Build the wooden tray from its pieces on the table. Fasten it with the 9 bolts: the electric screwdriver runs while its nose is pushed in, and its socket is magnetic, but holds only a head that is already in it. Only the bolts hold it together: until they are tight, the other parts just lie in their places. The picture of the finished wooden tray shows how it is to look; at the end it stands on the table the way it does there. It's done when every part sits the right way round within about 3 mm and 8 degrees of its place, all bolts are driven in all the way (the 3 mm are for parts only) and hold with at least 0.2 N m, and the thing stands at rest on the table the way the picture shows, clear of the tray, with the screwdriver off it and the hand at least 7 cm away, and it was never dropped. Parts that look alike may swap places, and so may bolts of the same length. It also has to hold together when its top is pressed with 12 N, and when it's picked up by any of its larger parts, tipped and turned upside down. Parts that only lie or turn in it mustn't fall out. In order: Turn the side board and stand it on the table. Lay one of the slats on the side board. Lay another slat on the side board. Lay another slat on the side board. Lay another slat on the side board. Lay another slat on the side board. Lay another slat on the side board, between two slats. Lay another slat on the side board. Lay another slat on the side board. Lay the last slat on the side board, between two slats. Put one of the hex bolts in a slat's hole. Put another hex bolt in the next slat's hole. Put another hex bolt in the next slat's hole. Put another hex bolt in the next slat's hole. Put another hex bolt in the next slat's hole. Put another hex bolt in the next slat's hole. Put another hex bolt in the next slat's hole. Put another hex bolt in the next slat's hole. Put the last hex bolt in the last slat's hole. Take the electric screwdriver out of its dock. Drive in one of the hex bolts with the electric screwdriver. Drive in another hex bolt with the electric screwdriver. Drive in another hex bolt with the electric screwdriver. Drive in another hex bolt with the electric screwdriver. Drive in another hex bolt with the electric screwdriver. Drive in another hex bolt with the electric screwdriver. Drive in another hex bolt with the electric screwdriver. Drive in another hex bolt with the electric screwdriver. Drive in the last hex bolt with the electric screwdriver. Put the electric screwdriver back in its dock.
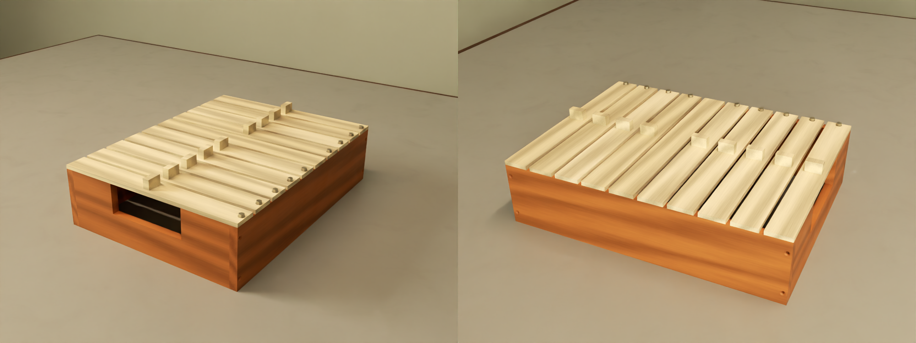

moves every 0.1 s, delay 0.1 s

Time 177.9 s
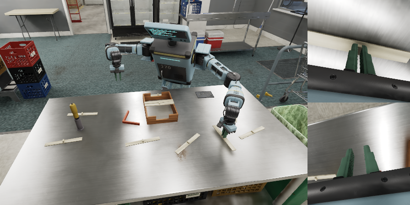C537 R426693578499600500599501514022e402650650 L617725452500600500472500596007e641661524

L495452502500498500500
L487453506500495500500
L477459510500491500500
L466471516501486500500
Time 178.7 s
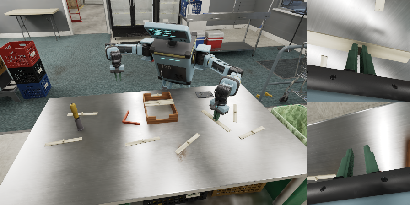C537 R426693578499600500599501514022e402650650 L594699462500600500444500583007e640652523

L454500523501481500500
L453499523500481501500
L453499523500481501500
L454499523500481500500
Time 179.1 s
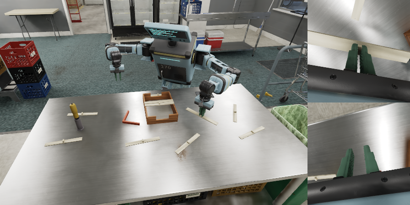C537 R426693578499600500599501514022e402650650 L574699473500600500423500563007e632653520

L454500523500482500500e474498491
L454499522500482500500
L454497522500481500500
L453497522500481500500
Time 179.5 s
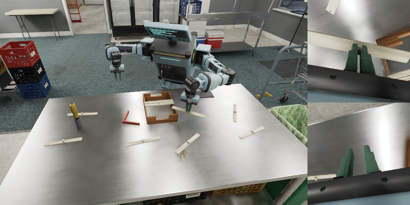C537 R426693578499600500599501514022e402650650 L553698483500600500408500539007e620653516

L453497521500481501500
L454498521500482501500
L455498522500482500500
L454500522500481500500e461496499
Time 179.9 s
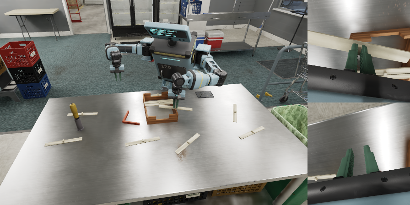C537 R426693578499600500599501514022e402650650 L532697493500600500401500512007e603652514

L455506521500482500500
L466522516500487500500
L479535510500492501500
L491531505500496501500
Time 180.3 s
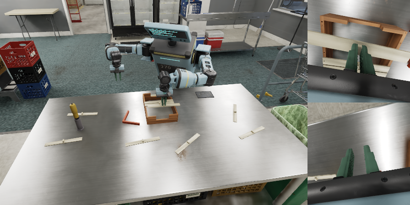C537 R425693578499600500599501514022e402650650 L516703501500600500401500488007e590656515

L498518501
L501509500
L501506500
hold
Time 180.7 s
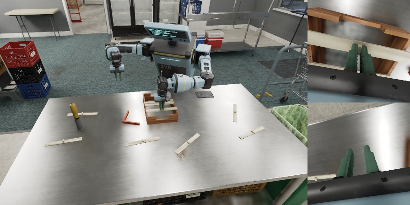C537 R426693578499600500599501514022e402650650 L514711502500600500401500486007e590659515

hold
hold
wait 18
L500502500
L500504500
